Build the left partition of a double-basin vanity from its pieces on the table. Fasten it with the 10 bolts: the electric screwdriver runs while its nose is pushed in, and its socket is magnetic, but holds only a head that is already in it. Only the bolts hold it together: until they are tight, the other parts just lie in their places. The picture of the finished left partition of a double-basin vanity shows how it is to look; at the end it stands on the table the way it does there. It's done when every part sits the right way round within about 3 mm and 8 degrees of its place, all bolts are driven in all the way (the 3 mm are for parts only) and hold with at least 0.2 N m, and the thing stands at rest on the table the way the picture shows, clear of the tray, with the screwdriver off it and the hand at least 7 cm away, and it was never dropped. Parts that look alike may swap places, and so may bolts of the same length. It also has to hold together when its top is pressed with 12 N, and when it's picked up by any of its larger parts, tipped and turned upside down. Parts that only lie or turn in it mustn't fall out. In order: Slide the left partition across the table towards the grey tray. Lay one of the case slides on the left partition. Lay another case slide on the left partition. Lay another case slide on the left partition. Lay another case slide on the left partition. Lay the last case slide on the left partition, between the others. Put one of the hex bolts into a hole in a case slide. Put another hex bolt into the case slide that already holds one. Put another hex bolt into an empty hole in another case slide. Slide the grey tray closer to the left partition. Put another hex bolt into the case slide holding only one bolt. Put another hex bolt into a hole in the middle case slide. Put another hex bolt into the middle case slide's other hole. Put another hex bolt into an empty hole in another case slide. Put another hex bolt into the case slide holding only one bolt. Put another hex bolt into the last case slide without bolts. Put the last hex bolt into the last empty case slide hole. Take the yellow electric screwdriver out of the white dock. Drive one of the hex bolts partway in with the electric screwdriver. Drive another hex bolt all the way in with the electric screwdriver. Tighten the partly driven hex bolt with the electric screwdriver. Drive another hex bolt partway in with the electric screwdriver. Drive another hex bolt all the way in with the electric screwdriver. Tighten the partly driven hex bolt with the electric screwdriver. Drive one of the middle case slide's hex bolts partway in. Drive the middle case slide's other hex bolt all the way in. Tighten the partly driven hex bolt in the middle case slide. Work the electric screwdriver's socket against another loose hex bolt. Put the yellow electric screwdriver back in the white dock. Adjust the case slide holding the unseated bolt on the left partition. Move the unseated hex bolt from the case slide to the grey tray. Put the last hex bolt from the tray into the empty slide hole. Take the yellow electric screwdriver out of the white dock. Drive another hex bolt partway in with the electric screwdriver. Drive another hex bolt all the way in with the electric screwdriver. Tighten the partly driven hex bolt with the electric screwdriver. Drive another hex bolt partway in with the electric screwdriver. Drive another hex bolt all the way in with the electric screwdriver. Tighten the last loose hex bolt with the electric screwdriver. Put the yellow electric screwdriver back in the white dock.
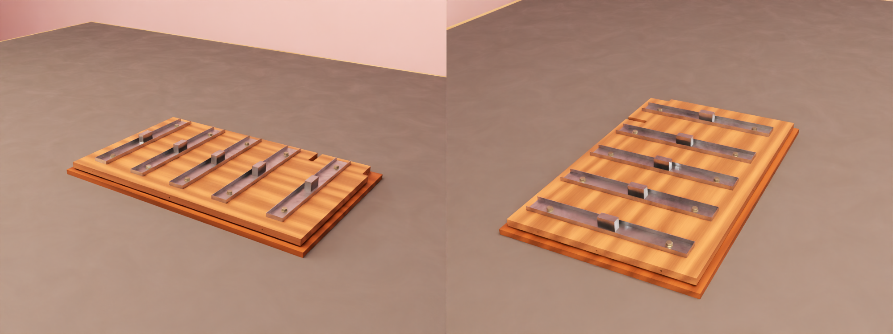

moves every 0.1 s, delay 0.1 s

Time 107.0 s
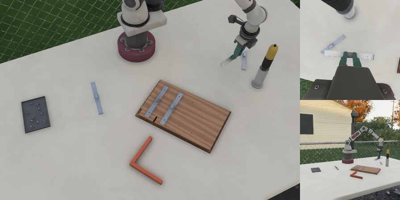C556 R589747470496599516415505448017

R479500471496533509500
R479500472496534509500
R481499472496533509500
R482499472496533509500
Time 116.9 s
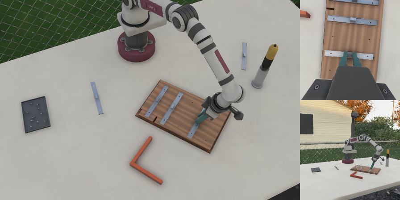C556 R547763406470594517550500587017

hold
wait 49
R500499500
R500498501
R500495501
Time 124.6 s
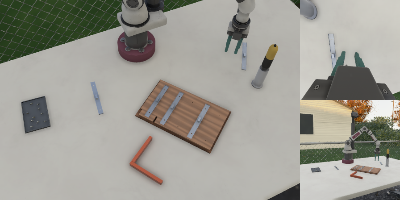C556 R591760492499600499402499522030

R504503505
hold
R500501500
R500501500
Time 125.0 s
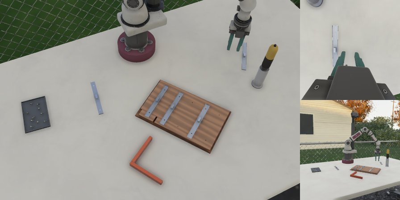C556 R592761494500600500401500517030

hold
hold
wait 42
R501500500500500500503
R507502498
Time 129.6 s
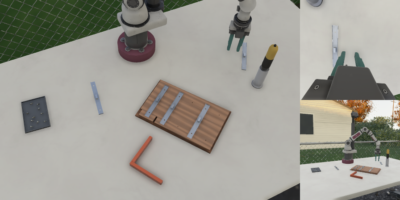C556 R593761494500600500401500517030

R514505497499500500495
R517506496
R518506496500501500489
R518505496
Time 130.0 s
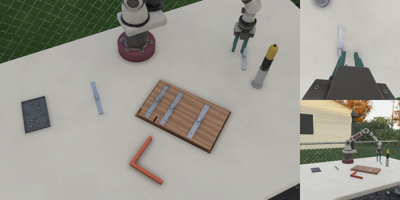C556 R598763493499600499401499517022

R517505496
R514505497
R511505498
R507504499
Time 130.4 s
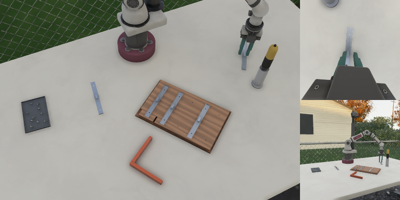C556 R605765491499600500402499518022

R502504500500500499503
R500503500
R500502500
R500501500500500500496
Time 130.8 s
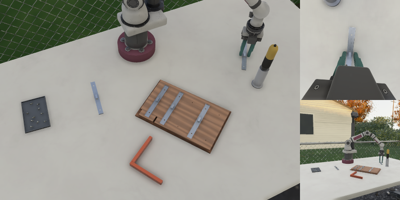C556 R606767491500600500402500518025

R500500500500500500475
hold
hold
hold
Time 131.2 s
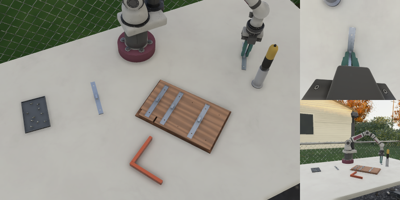C556 R606767491500600500402500518007

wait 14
R500498500
R500495499
R499493499
R498490497500499500500
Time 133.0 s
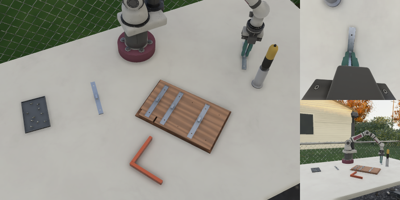C556 R606765491500600500402500518007

R495488493500495500500
R490486486500488500500
R484484477500480500500
R479483470500474501500
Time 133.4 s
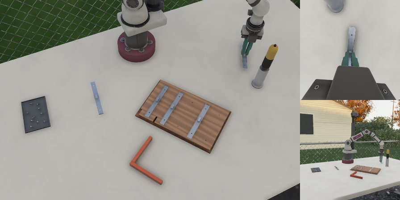C556 R603760486501600500400501505007

R475483466499470501500
R474484465499468501500
R474486466499467501500
R475487467499466501500
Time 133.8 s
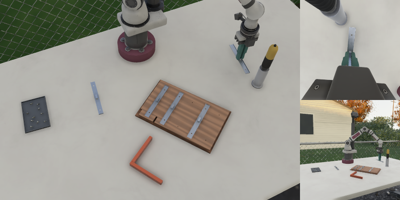C556 R593753472501600500408501461007

R477489467499466501500
R479491467499467501500
R480494467499467501500
R482496467499467501500
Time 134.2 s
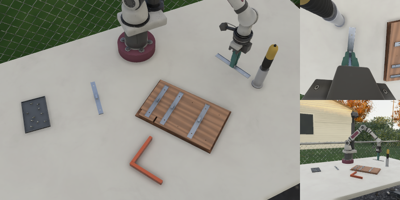C556 R585749460501600500433501426007

R483498467499467501500
R483499465499467501500
R483501463499467500500
R484502461499468500500
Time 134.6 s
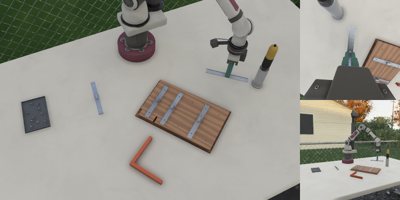C556 R578747446500600501476501403007

R485503460499468500500
R486505459499467501500
R487508458499467500500
R488510457499467500500
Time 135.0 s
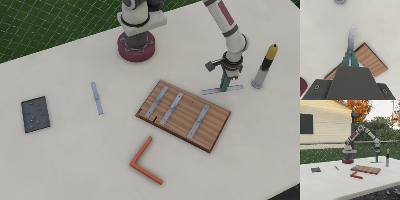C556 R570749427500600501531501405007

R487510457499468500500
R486511458499469500500
R487513460499470499500
R489515465498474499500
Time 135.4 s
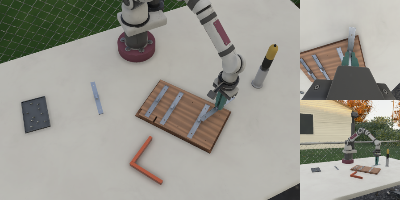C556 R565753412500600502566501425007

R491514473498480500500
R494512482499487500500
R497511491499494500500
R499509496499498500500
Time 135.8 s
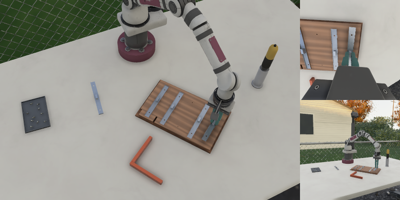C556 R561759400500600501586501449007

R500505498
R500503499
hold
hold
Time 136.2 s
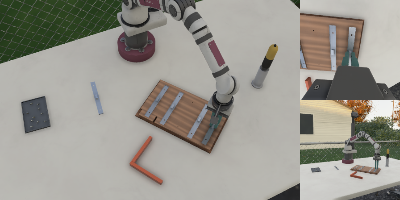C556 R561761399500600500587500450007

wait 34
R500502500
R500503500
R500503501500499499500
hold
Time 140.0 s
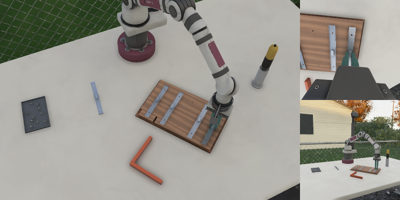C556 R561762399500600500587500450007

R500501500500500500500
hold
hold
hold
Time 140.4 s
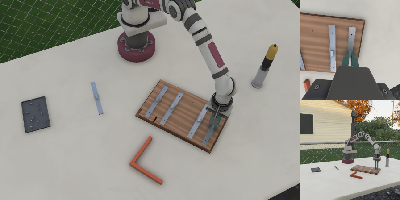C556 R561763399500600500587500451007

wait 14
R500500500500500500514
R500500500500500500512
hold
hold
hold
hold
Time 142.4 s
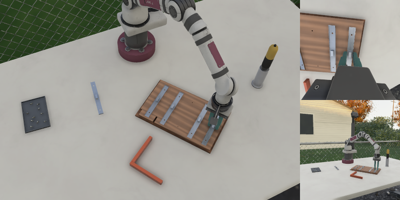C556 R561763399500600500587500451019

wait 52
R500499500
R500498500
R500495500
R500492500500500500511
R495492501500503500500
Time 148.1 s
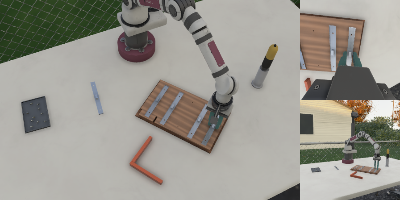C556 R561761399500600500587500451019

R488493501500507500500
R475494502500514500500
R462496505501520500500
R453498507501525500500
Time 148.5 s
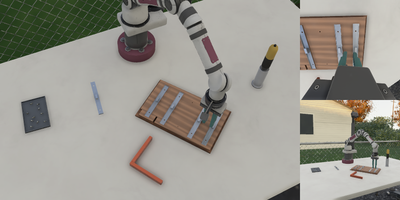C556 R553758400501600500578499438019

R447499508500529501500
R445500511500530501500
R446500513501530501500
R447499515501531502500
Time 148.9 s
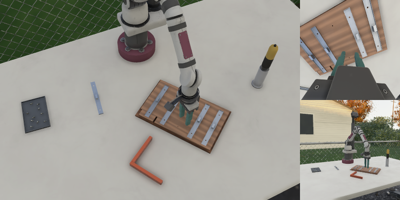C556 R531758403502600499546498411030

R449499517501531502500
R451500517501531501500
R451502517501531501500
R451503519501532501500
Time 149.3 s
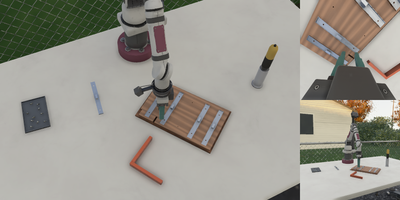C556 R507758411502600499496499400030

R449502521501532502500
R450501522501533502500
R451500523501533501500
R452500525501534501500
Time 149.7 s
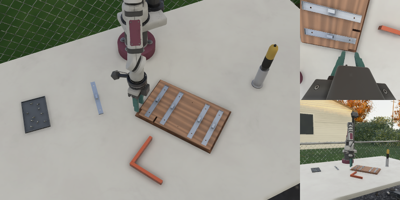C556 R486759420502600499450500414030

R454501528501535502500
R457502529501534502500
R460503528501533501500
R468503525501528501500
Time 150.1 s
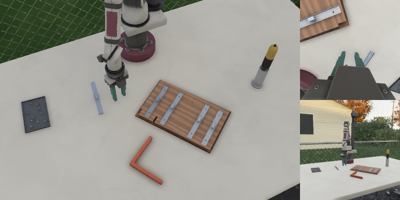C556 R467759431501600499414500449030

R477503520501521501500
R485503513501513502500
R492503506
R497503502501502501500
